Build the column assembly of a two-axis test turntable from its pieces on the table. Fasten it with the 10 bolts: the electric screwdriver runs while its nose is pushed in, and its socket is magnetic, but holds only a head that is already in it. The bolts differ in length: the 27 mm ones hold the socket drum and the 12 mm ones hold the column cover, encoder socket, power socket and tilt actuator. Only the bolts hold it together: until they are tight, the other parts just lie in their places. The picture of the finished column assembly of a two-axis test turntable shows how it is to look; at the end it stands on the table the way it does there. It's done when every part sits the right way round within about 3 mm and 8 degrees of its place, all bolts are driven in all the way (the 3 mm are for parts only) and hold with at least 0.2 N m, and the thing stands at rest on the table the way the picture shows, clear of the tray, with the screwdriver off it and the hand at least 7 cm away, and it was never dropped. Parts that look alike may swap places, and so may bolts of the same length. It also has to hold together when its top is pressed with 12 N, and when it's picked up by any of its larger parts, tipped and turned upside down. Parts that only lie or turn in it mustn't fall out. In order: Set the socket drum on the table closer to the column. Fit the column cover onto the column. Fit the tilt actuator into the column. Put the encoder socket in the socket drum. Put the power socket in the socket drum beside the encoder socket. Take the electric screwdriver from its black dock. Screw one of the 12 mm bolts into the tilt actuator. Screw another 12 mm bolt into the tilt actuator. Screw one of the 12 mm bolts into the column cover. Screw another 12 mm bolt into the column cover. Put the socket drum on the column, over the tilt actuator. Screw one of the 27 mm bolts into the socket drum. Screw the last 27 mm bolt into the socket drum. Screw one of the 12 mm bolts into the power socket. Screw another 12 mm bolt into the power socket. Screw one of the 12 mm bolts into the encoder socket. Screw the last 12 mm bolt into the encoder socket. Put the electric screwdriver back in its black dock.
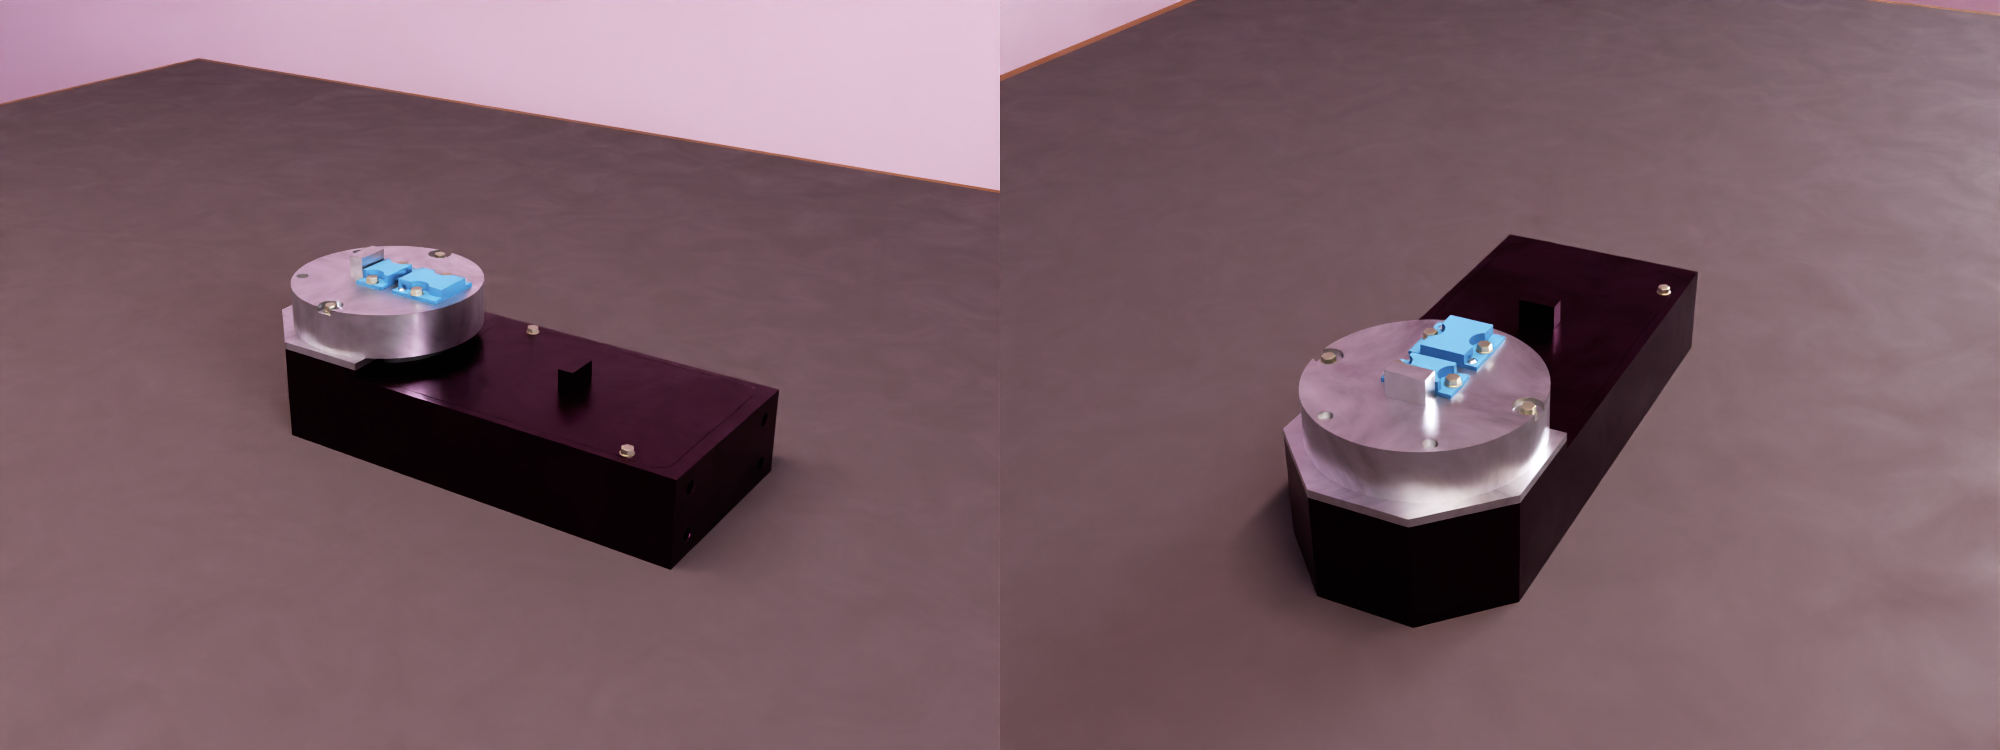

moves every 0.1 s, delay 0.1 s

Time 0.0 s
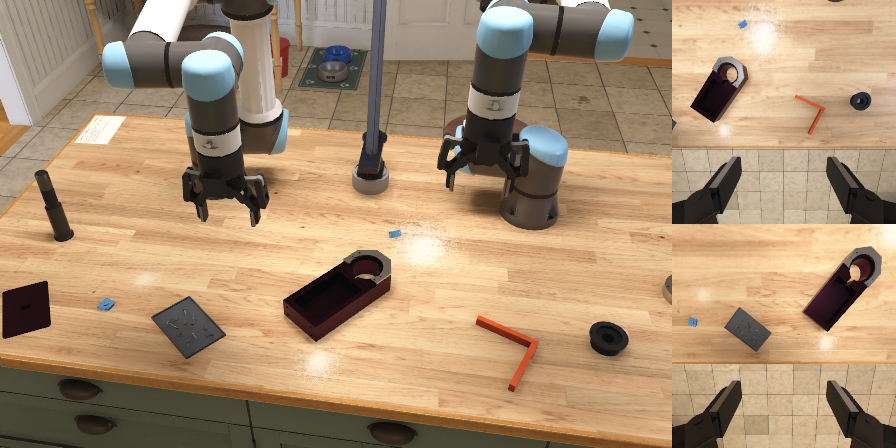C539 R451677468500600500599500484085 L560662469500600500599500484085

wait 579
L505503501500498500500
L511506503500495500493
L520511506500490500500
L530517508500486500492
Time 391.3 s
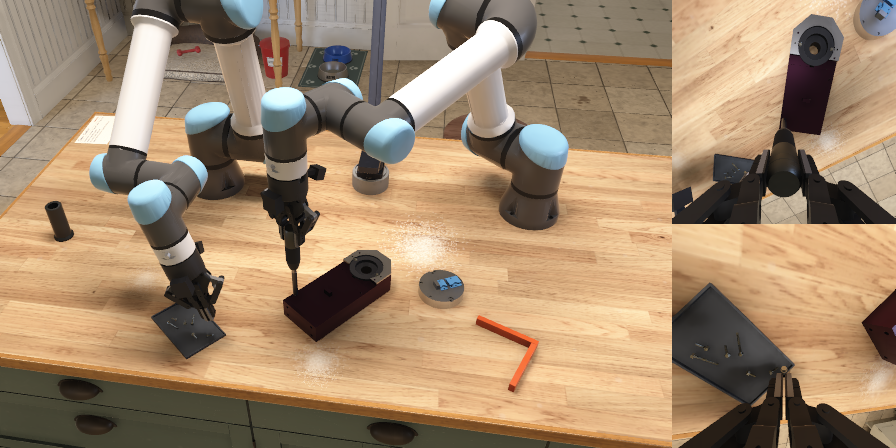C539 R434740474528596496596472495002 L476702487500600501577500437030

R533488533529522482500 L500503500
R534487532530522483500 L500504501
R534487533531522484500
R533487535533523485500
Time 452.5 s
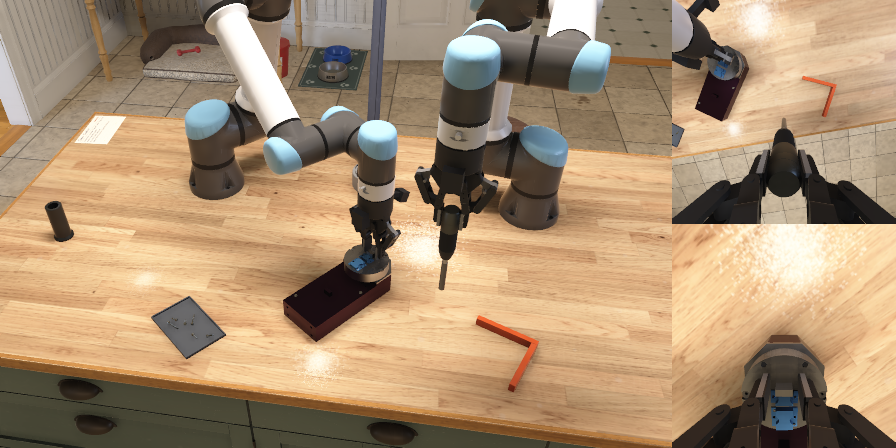C539 R519733511499600500568500426031 L547667457501600501594500466030

R499496500
R499490501
R494484500500497499503
R486480497500494498492
R474484492500490497500
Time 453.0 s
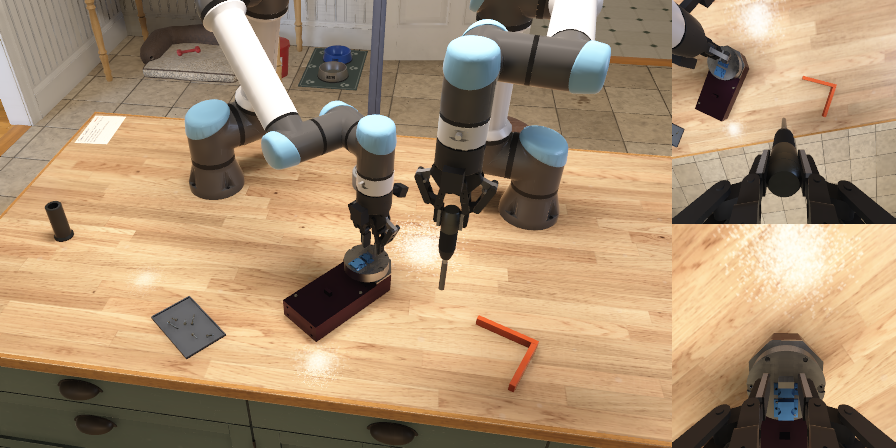C539 R517728511500600500569500428032 L547667457501600501594500466030

R463490486500486496500
R459494485500484496500
R459495486499483496494
R459495487498483496500
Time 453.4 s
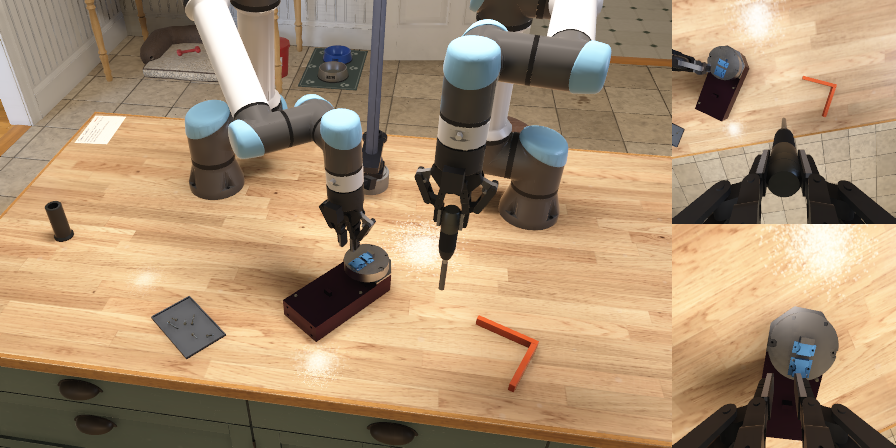C539 R503723506506600500582495443023 L547667457500600501594500466030

R456495486497482496500
R456497486496483496500
R456499485495483496495
R456502486494483497500
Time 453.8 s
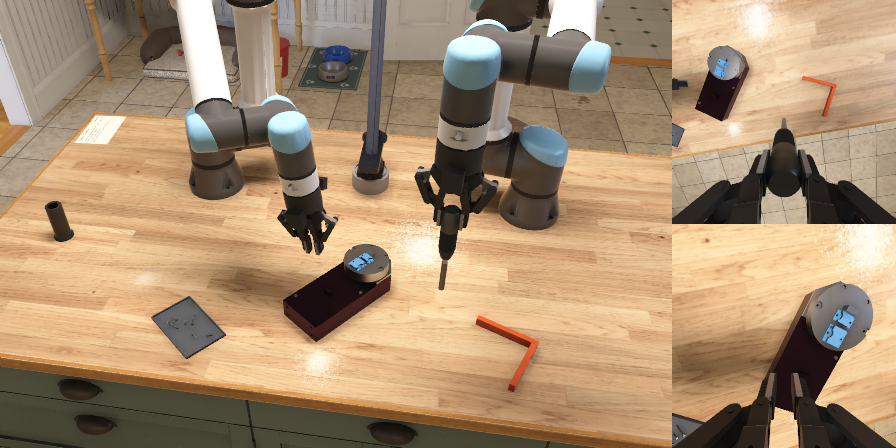C539 R484721500514599498593487467017 L547667457500600501594500466030

R457504486493483498500
R457506486493483498500
R456508487493483498500
R457511487492484499500
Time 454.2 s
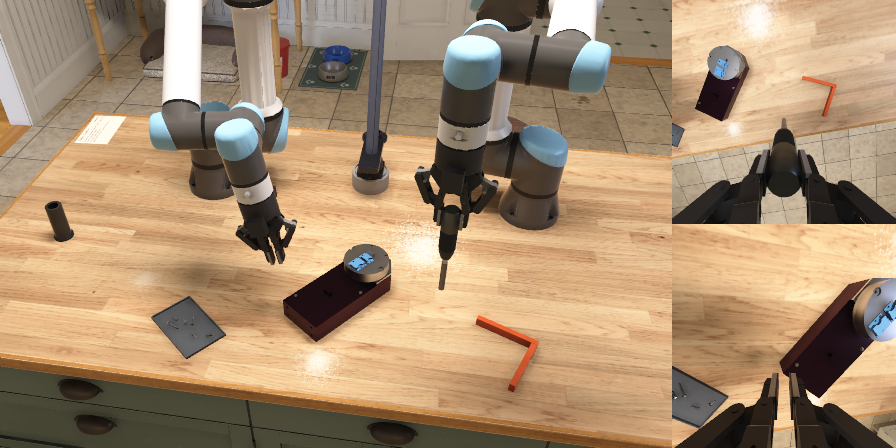C539 R464723494520598493598480494012 L547667457500600501594500466030

R458513485491484500503
R460515486491485500503
R459516487491485501494
R460517487490485502500
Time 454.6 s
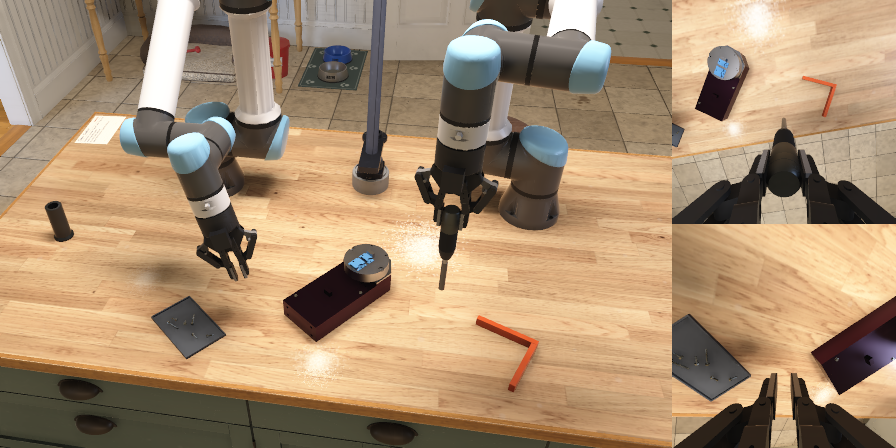C539 R445728488525596486595479521015 L547667457500600500594500466030

R461518486490485502500
R460520485490485503500
R461521485490486503500
R461521487490487504500
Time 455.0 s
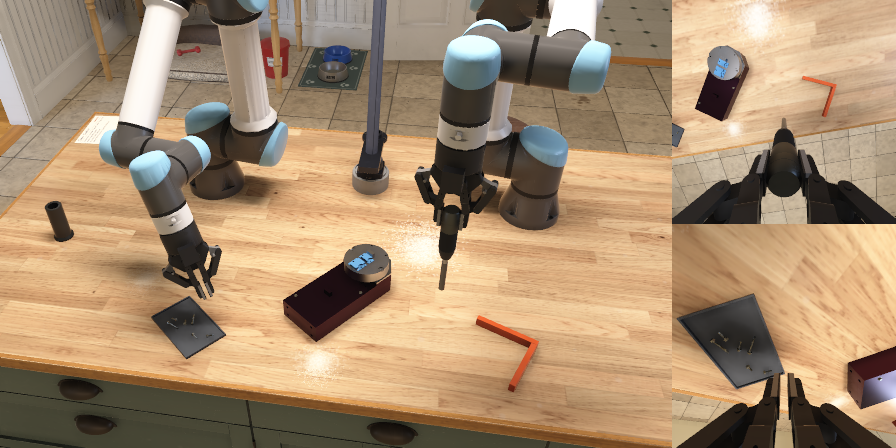C539 R428736481527594478588486545008 L547667457500600500594500466030

R465519489490488504500
R474514492492491504500
R482509495495494503500
R491504497497497502500
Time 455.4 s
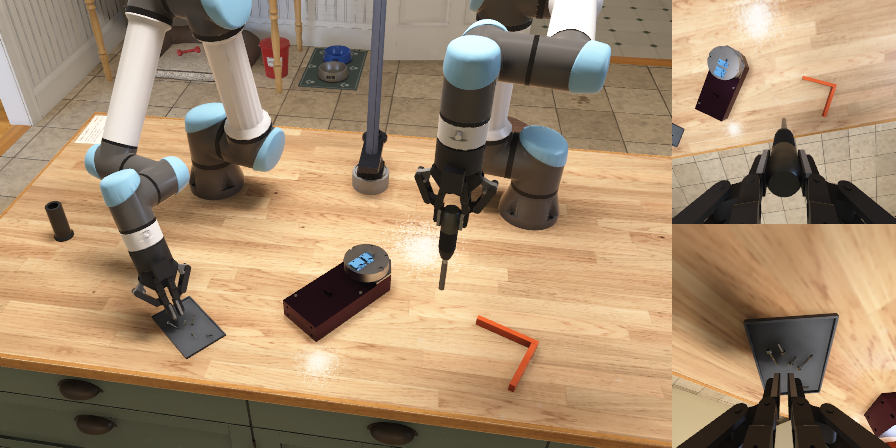C539 R413744477527592470578497562008 L547667457501600501594500466030

R497501499499499501500
R500500500
hold
hold
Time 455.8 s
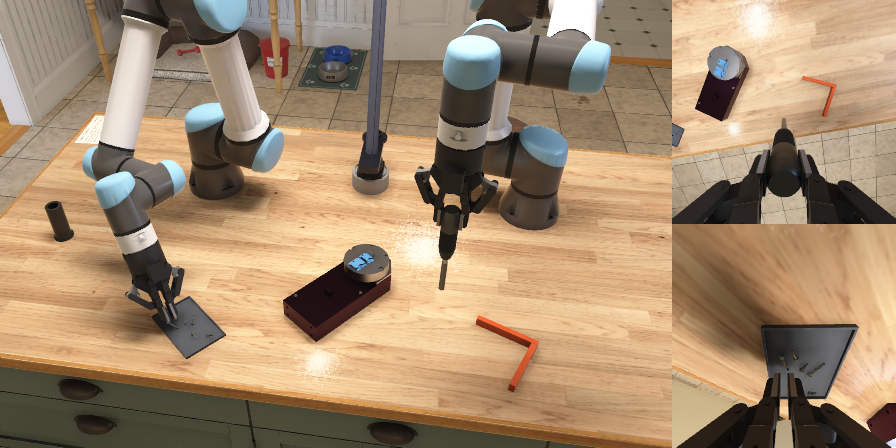C539 R410745476526591469577500564008 L547667457501600501594500466030

R500500500
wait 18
R500502500
R500506500500498500500
R500509499
R499510499500499500500
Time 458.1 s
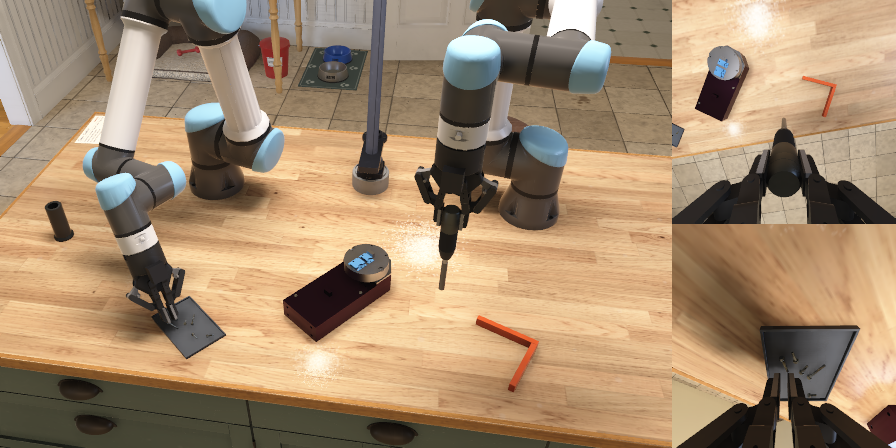C539 R410747476527591469576500565008 L547667457501600501594500466030

R499509500500499500500
R499506500
R500504500
hold
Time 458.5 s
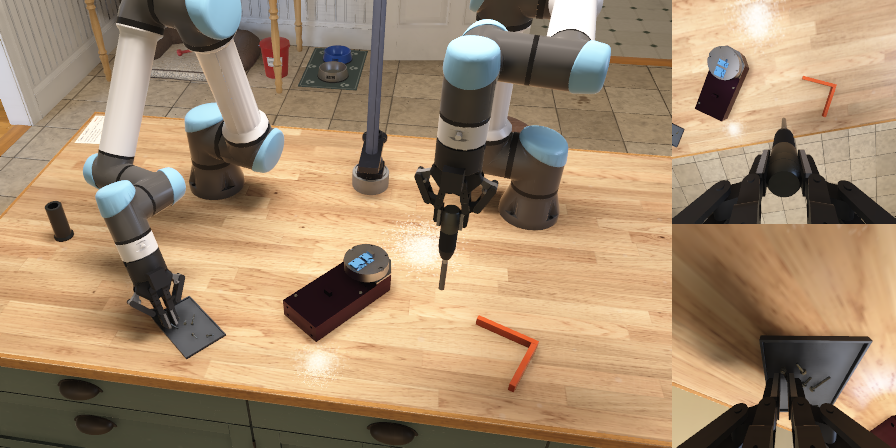C539 R410750476527591470575500566008 L547667457501600501594500466030

hold
R500501500500500500495
hold
R500502500500500500494
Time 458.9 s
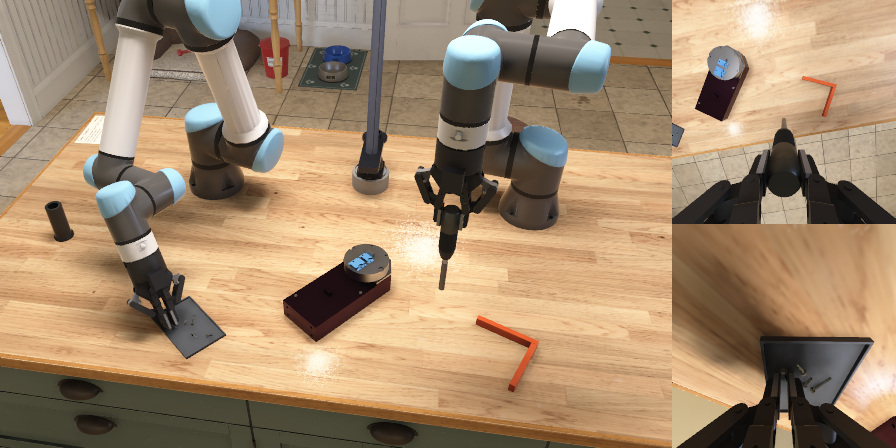C539 R410750476527591469575500566002 L547667457501600501594500466030

hold
R500501500
R501496500
R502491499
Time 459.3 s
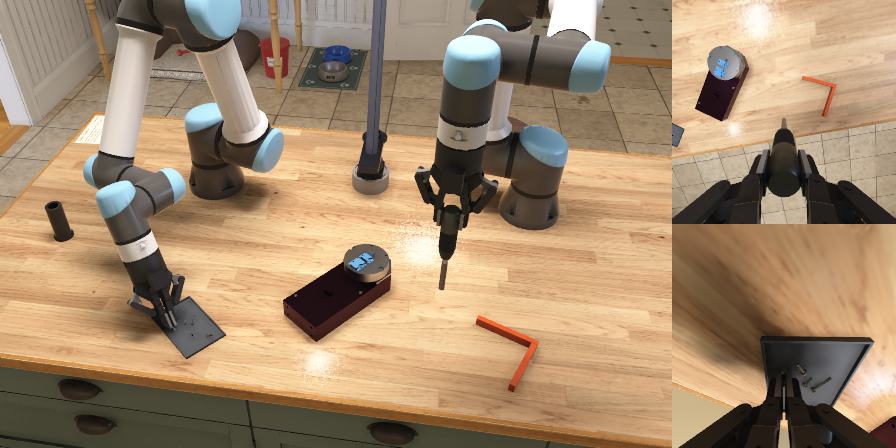C539 R410750476527591470575500566002 L547667457501600501594500466030

R501488499
R500489501
R500493501
hold
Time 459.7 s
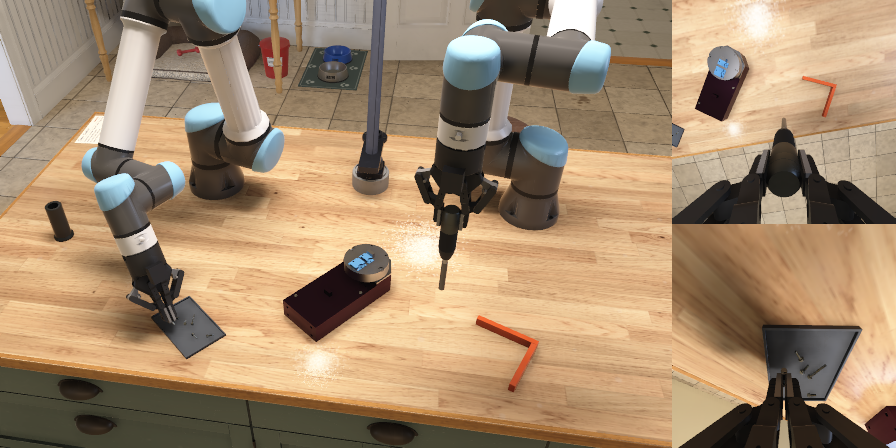C539 R410745475527591469575500566002 L547667457501600501594500466030

hold
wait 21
R500499500
R502496501501501499500 L496500503500501500500
R505492503503503497500 L491501507500504500500
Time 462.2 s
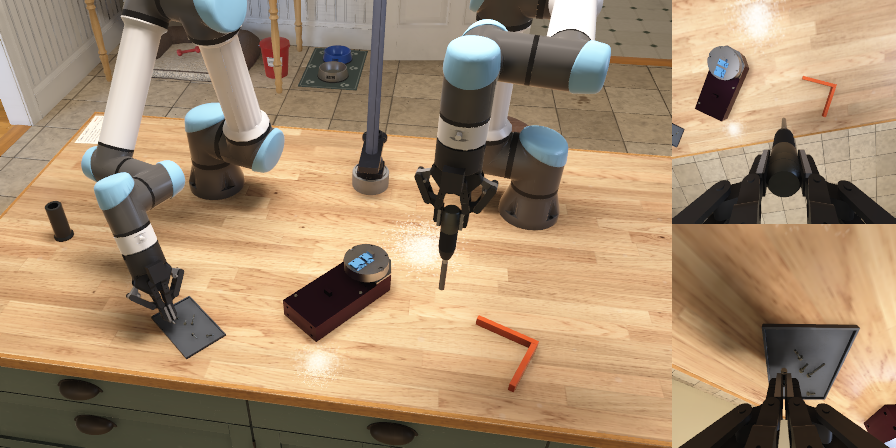C539 R410745476527591470575500566002 L547667457501600501594500466030

R515490508510510490500 L482503514500509500500
R528490513518519483500 L473505521500513501500
R536490518525525480500 L467505525500516500500
R539490521529527479500 L464504527500517500500
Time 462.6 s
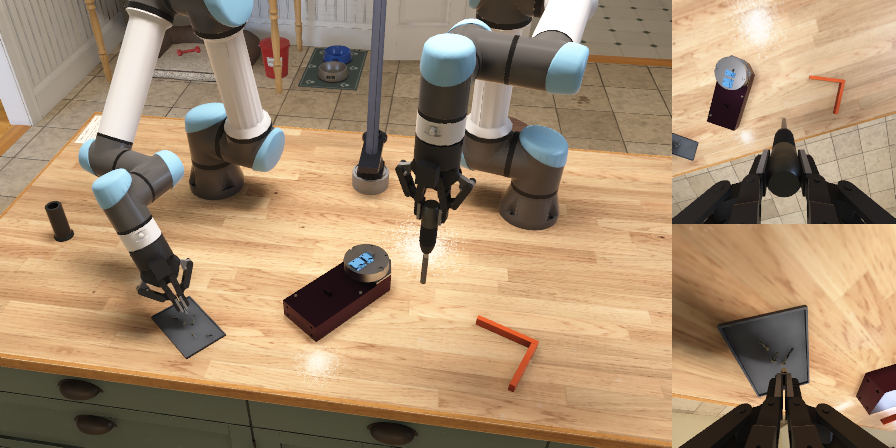C539 R419741480538590480585475547002 L538669464500600501588500452030

R540489522532527480500 L464504527500517501500
R540487523534527482500 L465504526500518501500
R541487523536527484500 L464505527500518501500
R542488522538526486500 L464505527500517500500
